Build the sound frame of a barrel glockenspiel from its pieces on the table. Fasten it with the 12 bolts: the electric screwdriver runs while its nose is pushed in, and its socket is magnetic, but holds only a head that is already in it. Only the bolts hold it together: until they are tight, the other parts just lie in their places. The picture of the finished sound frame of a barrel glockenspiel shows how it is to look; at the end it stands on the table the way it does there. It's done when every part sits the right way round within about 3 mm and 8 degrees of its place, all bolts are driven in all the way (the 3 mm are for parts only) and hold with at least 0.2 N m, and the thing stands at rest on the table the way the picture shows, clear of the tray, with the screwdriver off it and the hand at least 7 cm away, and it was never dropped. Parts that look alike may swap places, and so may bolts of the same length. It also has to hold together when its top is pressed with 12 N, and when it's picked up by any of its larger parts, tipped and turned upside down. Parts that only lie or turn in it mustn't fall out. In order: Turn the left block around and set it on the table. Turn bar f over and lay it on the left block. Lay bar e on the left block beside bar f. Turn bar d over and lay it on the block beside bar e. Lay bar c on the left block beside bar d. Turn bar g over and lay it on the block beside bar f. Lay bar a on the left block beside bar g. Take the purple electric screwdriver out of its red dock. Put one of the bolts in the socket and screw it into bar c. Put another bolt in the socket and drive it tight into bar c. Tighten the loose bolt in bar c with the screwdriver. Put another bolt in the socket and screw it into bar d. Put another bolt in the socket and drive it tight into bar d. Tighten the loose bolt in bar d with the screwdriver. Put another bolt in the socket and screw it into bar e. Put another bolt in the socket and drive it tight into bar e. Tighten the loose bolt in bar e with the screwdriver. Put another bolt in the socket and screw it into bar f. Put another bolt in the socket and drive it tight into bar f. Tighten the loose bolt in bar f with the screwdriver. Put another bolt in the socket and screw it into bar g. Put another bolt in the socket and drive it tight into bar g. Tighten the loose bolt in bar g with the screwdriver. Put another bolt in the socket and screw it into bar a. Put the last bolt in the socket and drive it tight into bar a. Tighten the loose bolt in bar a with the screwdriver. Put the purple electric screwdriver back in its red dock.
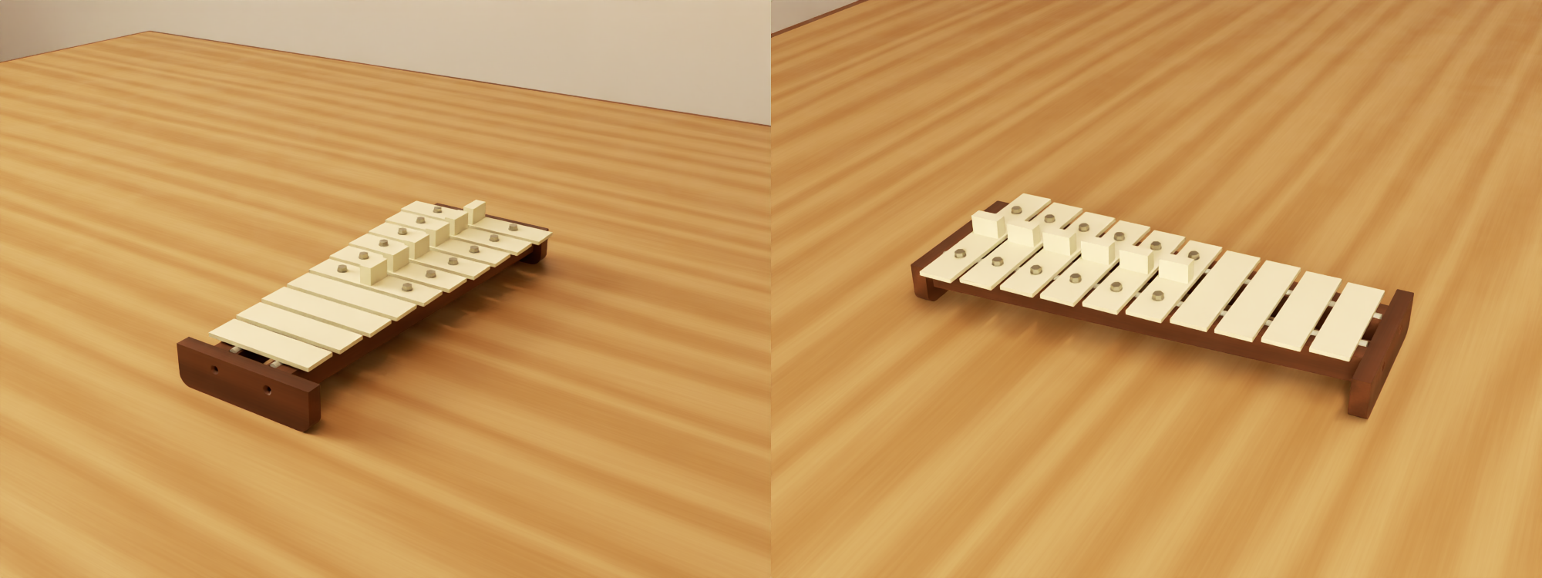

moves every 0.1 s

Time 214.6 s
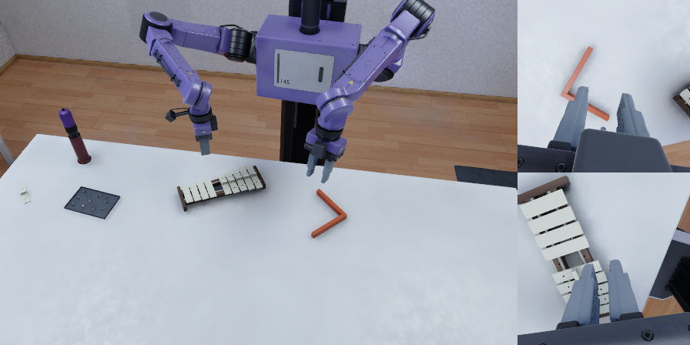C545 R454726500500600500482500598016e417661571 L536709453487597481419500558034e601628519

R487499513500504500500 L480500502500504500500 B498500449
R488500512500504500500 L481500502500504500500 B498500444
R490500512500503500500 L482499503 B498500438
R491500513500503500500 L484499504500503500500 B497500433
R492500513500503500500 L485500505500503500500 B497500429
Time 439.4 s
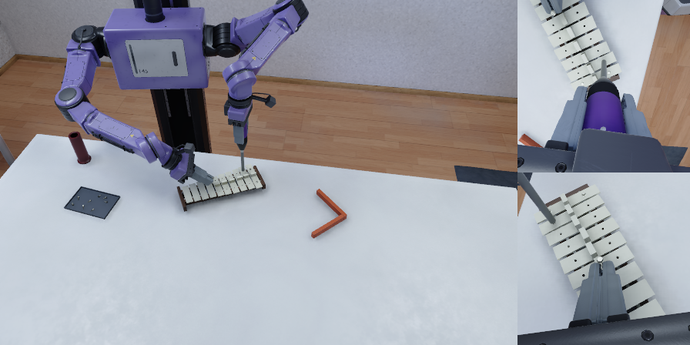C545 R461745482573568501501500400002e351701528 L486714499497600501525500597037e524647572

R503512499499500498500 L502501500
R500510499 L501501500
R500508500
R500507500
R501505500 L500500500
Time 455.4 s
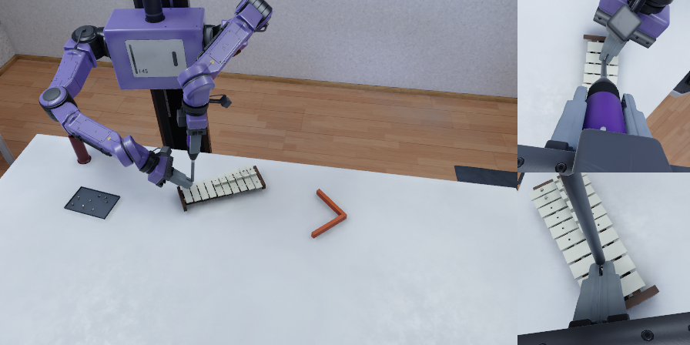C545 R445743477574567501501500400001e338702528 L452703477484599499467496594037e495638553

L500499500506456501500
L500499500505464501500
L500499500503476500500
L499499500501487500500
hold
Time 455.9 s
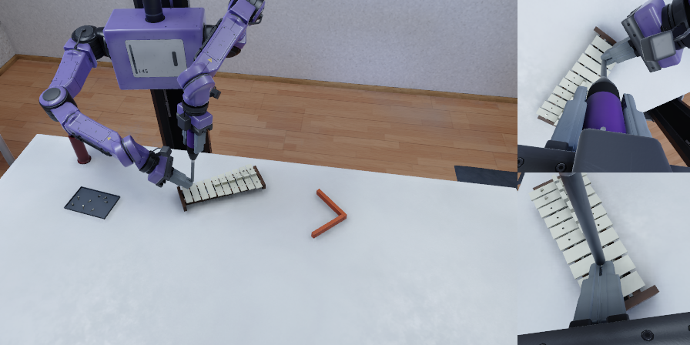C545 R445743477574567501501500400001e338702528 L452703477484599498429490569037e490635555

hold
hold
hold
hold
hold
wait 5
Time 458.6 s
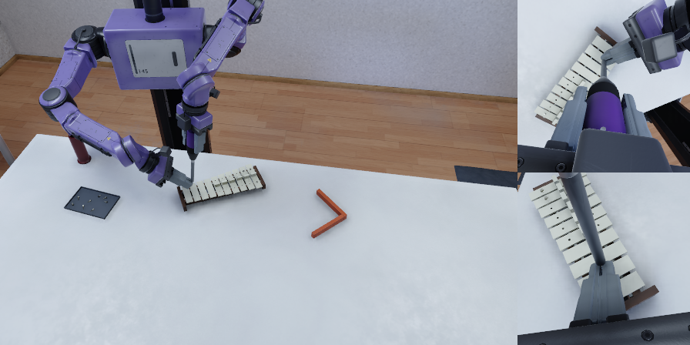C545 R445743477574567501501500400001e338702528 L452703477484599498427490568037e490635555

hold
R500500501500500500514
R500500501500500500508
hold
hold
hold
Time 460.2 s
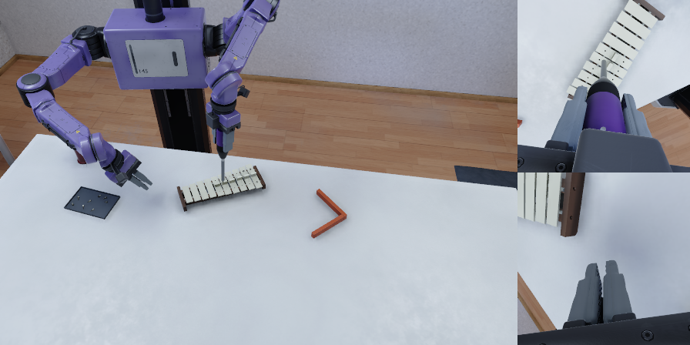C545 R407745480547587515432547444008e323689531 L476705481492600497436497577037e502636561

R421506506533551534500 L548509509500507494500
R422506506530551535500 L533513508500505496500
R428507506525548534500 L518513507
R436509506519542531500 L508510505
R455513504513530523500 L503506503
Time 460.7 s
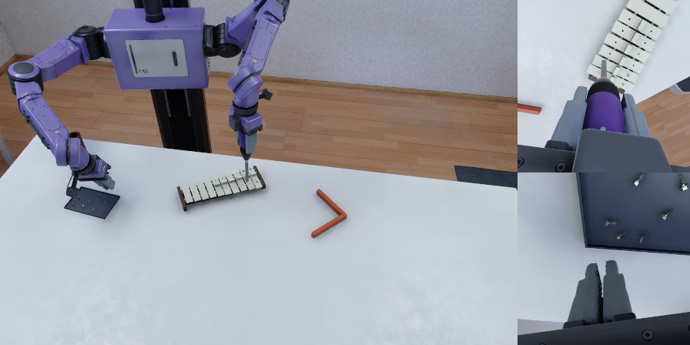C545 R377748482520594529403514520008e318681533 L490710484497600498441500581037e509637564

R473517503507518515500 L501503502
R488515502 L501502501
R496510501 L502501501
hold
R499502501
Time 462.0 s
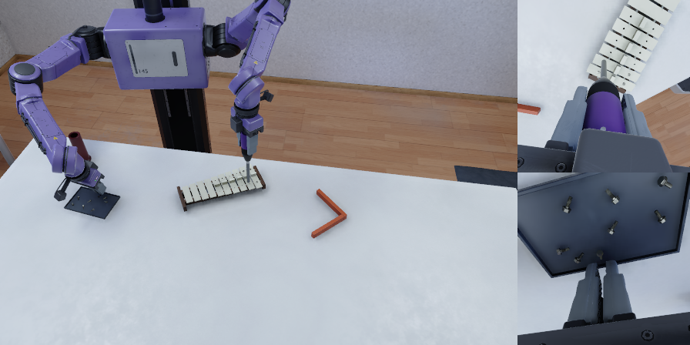C545 R370754482512594532406500535008e318682533 L491711484497600498441500581037e510638565

hold
hold
hold
hold
hold
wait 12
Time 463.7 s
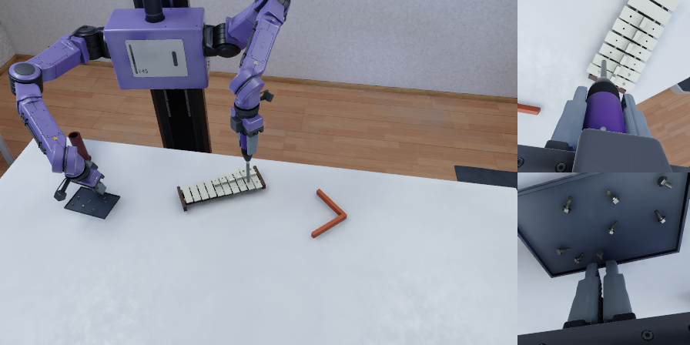C545 R370754482512594532406500535008e318682533 L491711484497600498441500581037e510638565

hold
hold
hold
hold
hold
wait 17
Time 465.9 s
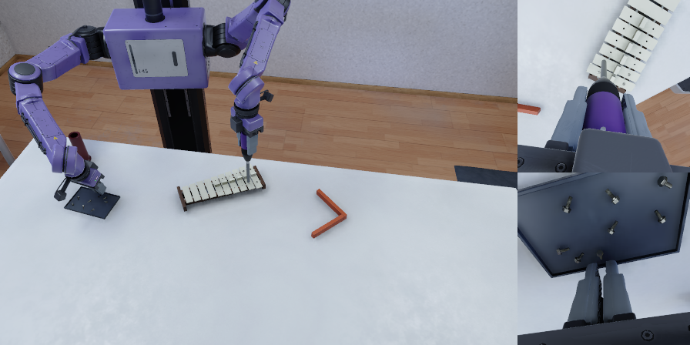C545 R370754482512594532406500535008e318682533 L491711484497600498441500581037e510638565

hold
hold
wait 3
L500499501500500500506
R500500501
R500502501 L501499502
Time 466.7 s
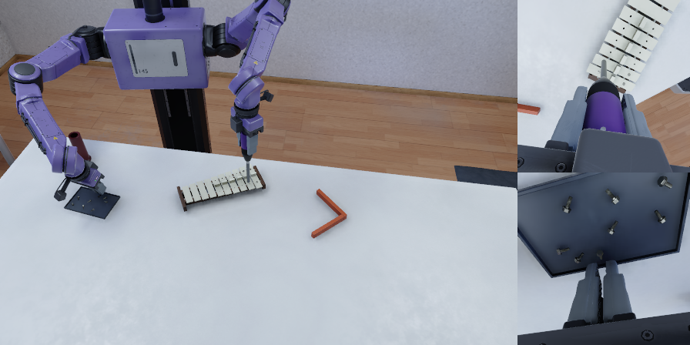C545 R370754482512594532406500535008e318682533 L491711484497600498441500581037e510638565

R500504501 L501499503
R500505500 L502500504500500499500
R500505500 L501501503
R500505500 L501501502
R500504501 L500501501
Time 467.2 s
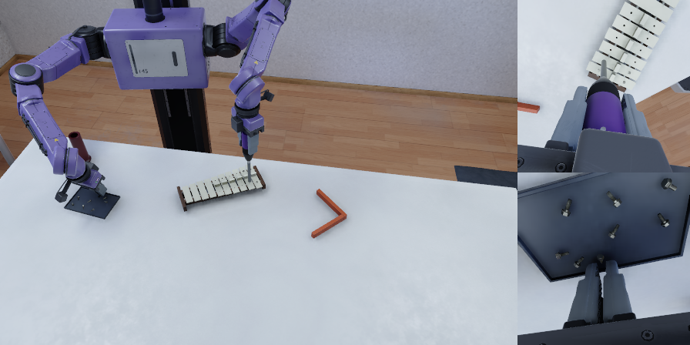C545 R370756482512594532406500535008e319683533 L491712485498600498441501581037e510637565

R500504501 L500501501
hold
L501500500
L502499501
R500501500500500500497 L502499503
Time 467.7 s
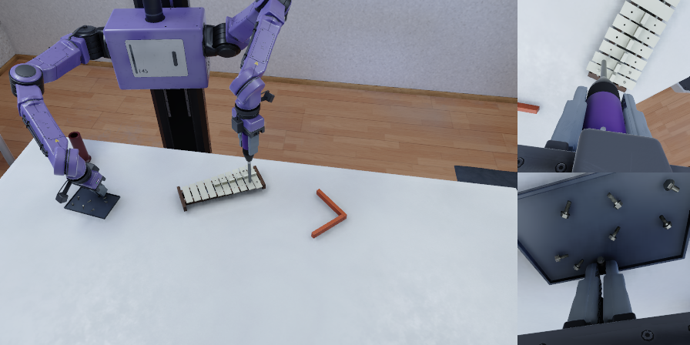C545 R371756483512594532406500535008e319683533 L492712485498600498441500581037e510638565

L500499503
L497499502
R500501500500500500497 L496499499
L497500496
L500500496
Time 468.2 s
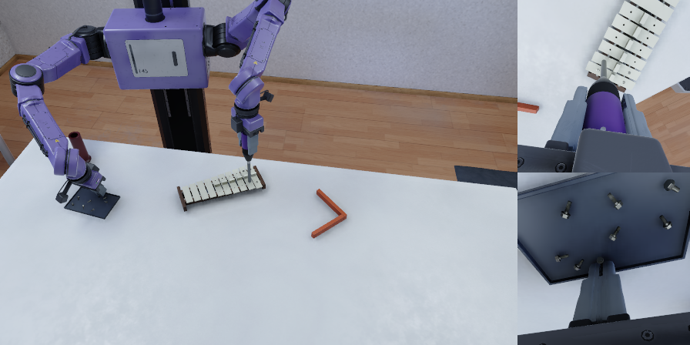C545 R371756482512594532406500535002e319683533 L491713486498600498441501581037e510637565

R499501500500500500506 L503499497
L503499501e504503501
L502498503
L499498503
L497498501
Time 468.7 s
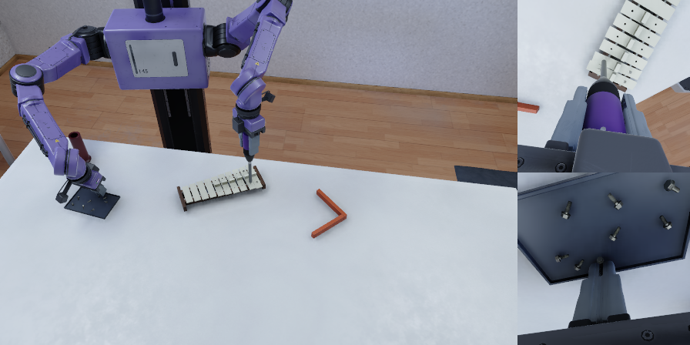C545 R371756482512594532406500535002e319683533 L492713486498600498441501581037e511638566

hold
L498500499
hold
hold
hold
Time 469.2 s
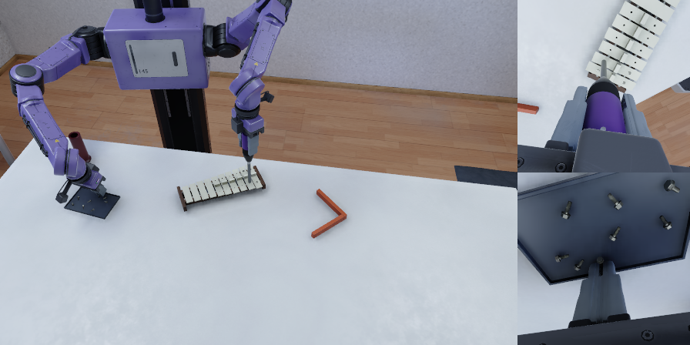C545 R371756482512594532406500535002e319683533 L491713485498600498441500581037e511638565

hold
hold
hold
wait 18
R500500501500501500492 L500499501500500500492
R499496501
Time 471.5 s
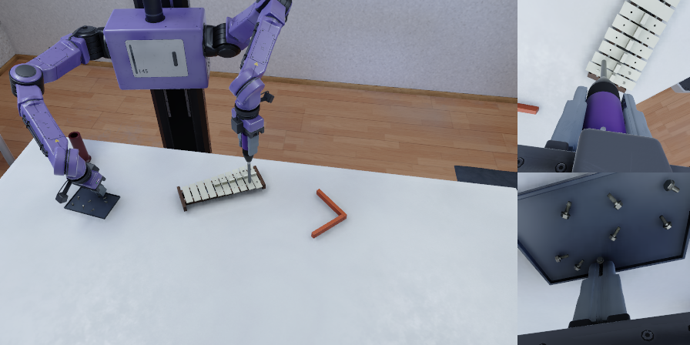C545 R371756482512594532407500536002e319683533 L491713485498600498441500581037e511638565

R502491501500499499500 L500499500
R509483501499495496500
R522479500496488491500 L500500500
R541482499492478484500 L500501500
R558488499487470478500
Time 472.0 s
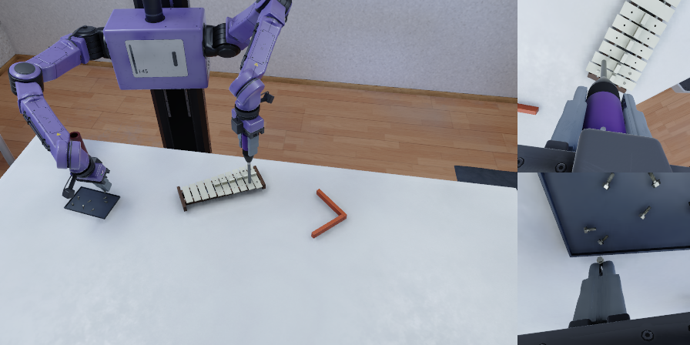C545 R379750483518594529403512520002e319682533 L491713485498600498441500581037e511638565

R569494499484464474500 L501501500
R574495499481462472500
R575495499478461472500 L502501502
R576493499475461473500 L501501504
R576492498473462474500 L498500503
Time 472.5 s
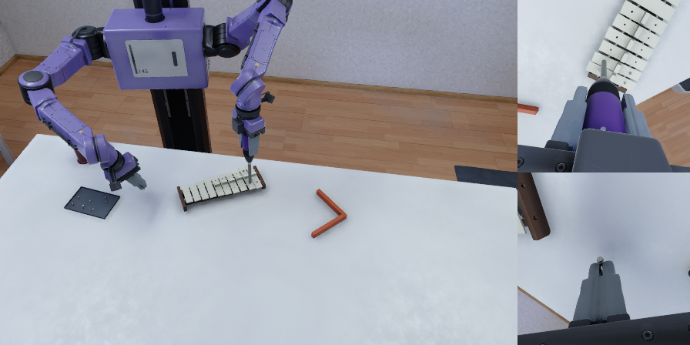C545 R409748482540590519420544460002e326687530 L492714486498600498441501581037e511639566

R577492498472462475500 L495500501
R577491498470463476500 L496500497
R577490498468464476500 L498500495
R577490499465466477500 L502500497
R576491499464468478500 L504500500
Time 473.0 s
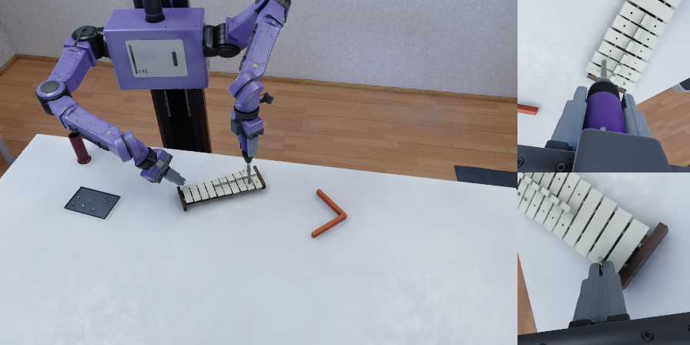C545 R440744482561579508470533411002e339694527 L491714485498600499441500581037e510638564

R572492498465471481500 L504500503
R562495498468475484500 L502500504
R544503499476483488500 L499500503
R526509500485490492500 L497500501
R511513500 L497500498
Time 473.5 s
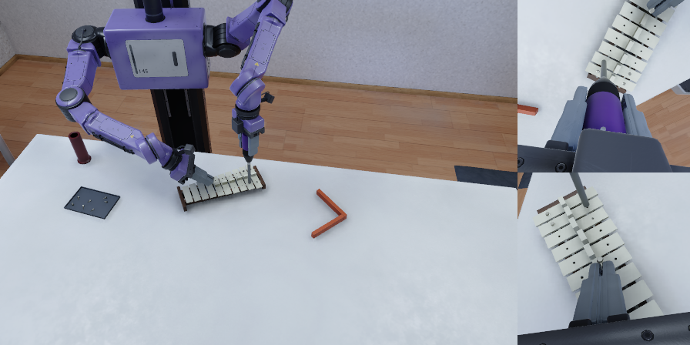C545 R461745481574568501501501400002e351702528 L491714486498600497441501581037e511638566

R503512500 L498500497
R500510501 L500500498
R499508501 L502500500
R499506500 L501500501
R500506500
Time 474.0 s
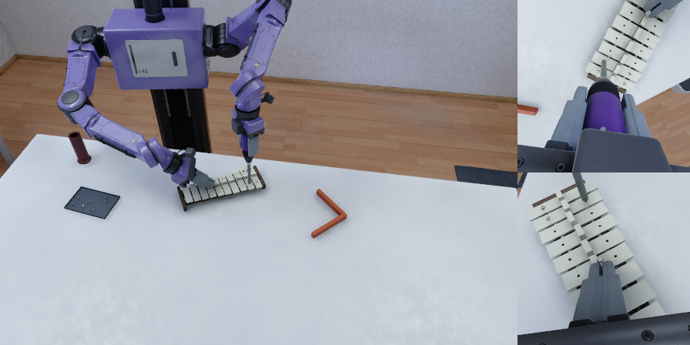C545 R461749482574567501501500400002e352704529 L491714485498600498441500581037e511638565

R500505500
hold
hold
R500504500500500501500 L500500500
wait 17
L500501500501500500490
L500502500
L500505500
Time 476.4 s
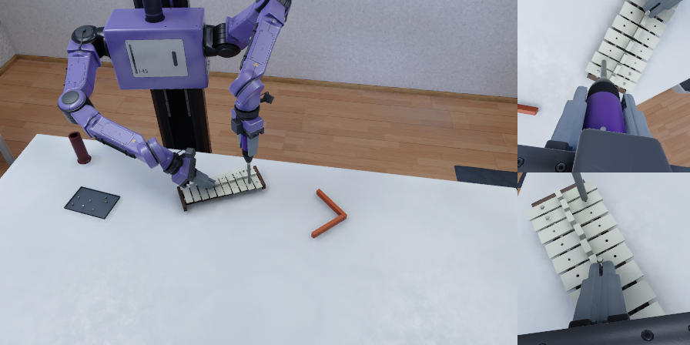C545 R461749482575567501501499400002e352705529 L491714485498600498441501581037e510638565

L500507500
L501508500
hold
L501506500
hold
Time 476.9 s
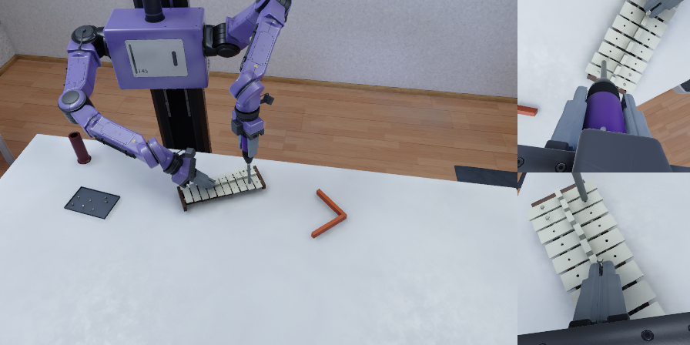C545 R461749482575567500501499400002e352705529 L491715485498600498441501581037e511639565

L501506500
hold
hold
L501506499
hold
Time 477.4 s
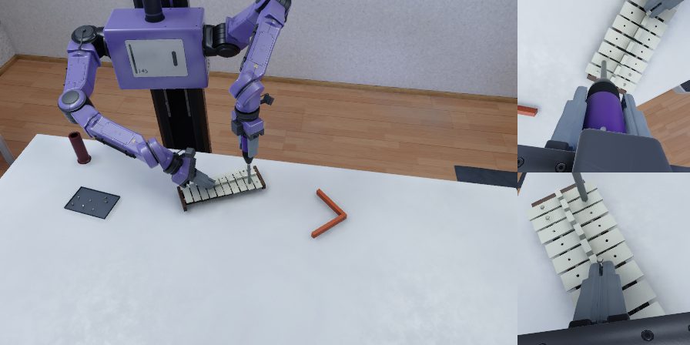C545 R461749482575567500501499400002e352705529 L491715485498600498441501581037e511639565

L500506499
hold
L501507500
hold
R500504500
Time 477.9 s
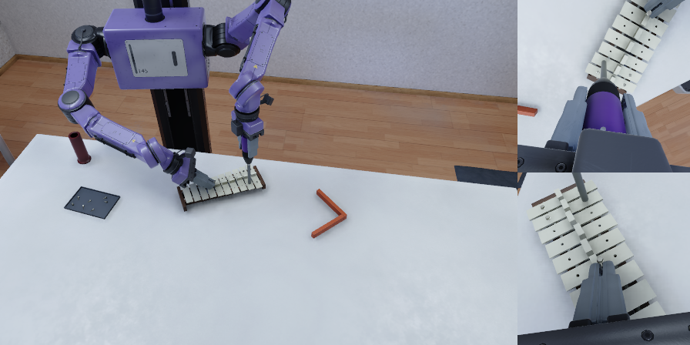C545 R461749482575567500501499400002e352705529 L491715485498600498441501581037e510639564

hold
hold
hold
hold
hold
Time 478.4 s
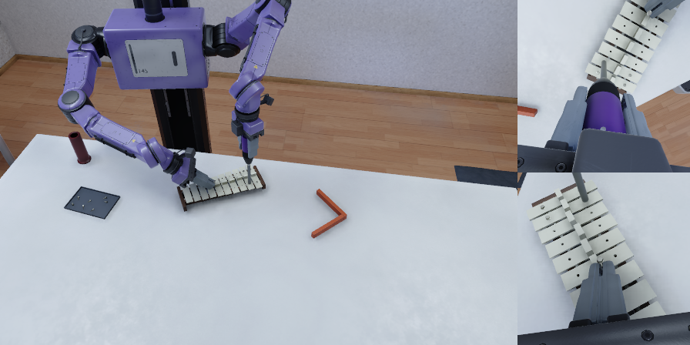C545 R461749482575567500501499400002e352705529 L491715485498600498441501581037e510639564

hold
hold
hold
hold
hold
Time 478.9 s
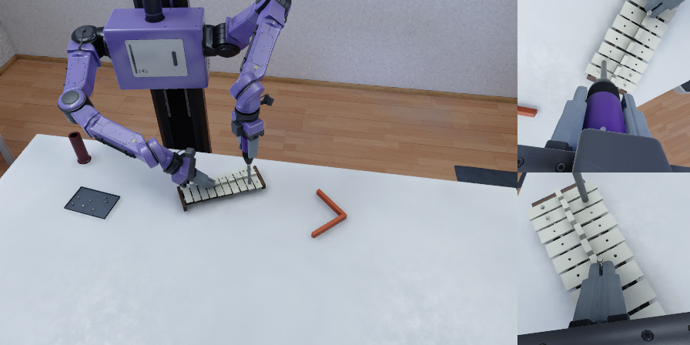C545 R461749482575567500501499400002e352705529 L491716485498600498441501581037e511639564

hold
hold
hold
hold
L500504500
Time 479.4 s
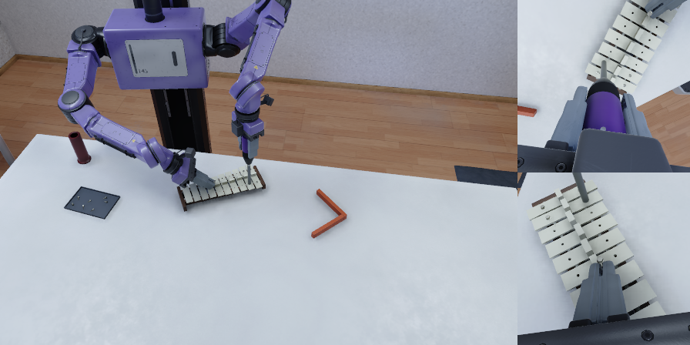C545 R461749482575567501501499400002e352705529 L491716485498600498441501581037e510639564

L501502500
L501500500
L501499500
L501499500
hold
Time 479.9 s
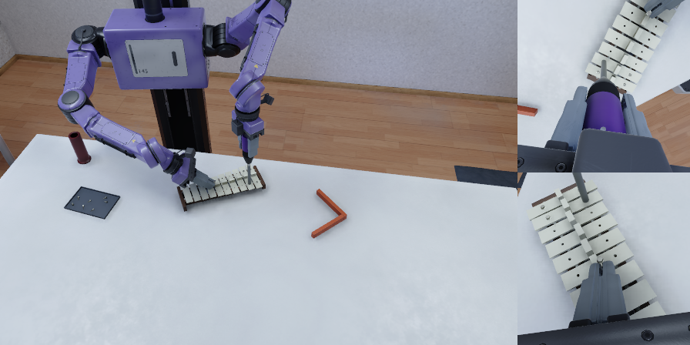C545 R461749482575567501501500400002e352705529 L491715485498600498441500581037e510639565

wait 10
L500499500
L500495500
L500490500
L500484500
L498483504
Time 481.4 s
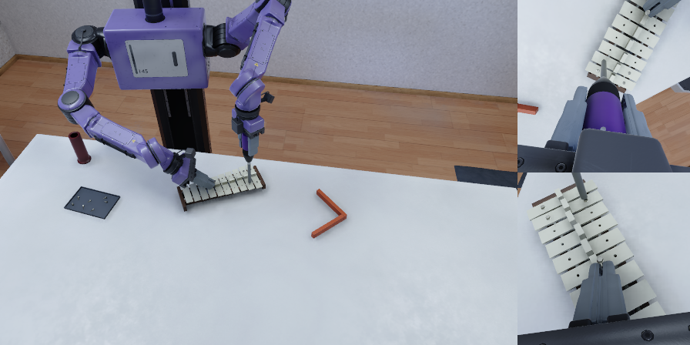C545 R461749482574567501501500400002e352705529 L491712485498600499441500581037e510638565

L495489511e504495511
L492494520
L490497529
L489499532
L491501528
